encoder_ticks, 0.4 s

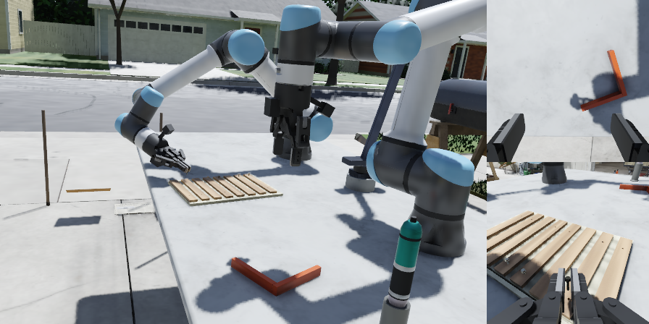R joints 1 49 74 63 43 23, 608 -98 61, -61 71 -34, 76 65 -1, 6. L joints -16 -11 117 106 90 -15, 480 399 231, 0 0 -100, -1 100 0, 85. Camera 846 1185 443, -31 -91 -26, -95 31 7
2061,2604,2892,2765,2537,2308,6,1869,1927,3378,3259,3072,1874,85

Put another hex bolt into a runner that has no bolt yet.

2062,2614,2897,2783,2536,2308,0,1869,1928,3378,3259,3072,1874,85
